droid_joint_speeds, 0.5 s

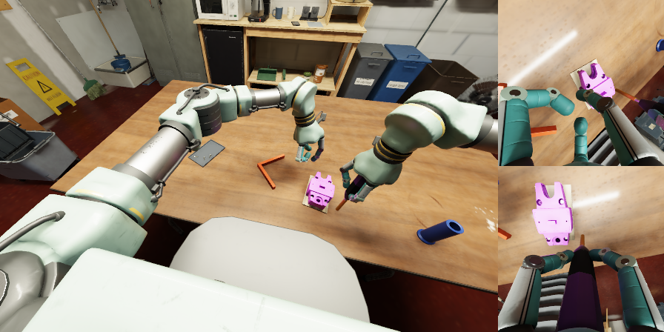R joints 99 51 -95 125 -119 107 -6, 405 -224 150, 0 0 -100, -70 -72 0, 26, tips 0 -20 146, 19 11 146, -18 10 146. L joints 88 2 -92 63 -97 82 -62, 546 -125 110, -11 -41 -91, -7 -91 42, 10, tips 0 0 147, 16 -9 108, -16 -10 108. Torso joints 294. Base. Camera 102 14 564, 61 14 -78, 22 -98 0

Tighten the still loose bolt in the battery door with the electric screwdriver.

[0.23, -0.16, 0.10, -0.16, 0.18, 0.20, -0.08, 0.92, 0.000, 0.000, 0.000, 0.000, 0.000, 0.000, 0.000, 0.000, 0.000, 0.00, 0.00, 0.00, 0.00, 0.00, 0.00, 0.00, 0.93, 0.000, 0.000, 0.000, 0.000, 0.000, 0.000, 0.000, 0.000, 0.000, 0.000, 0.000, 0.000, 0.000]
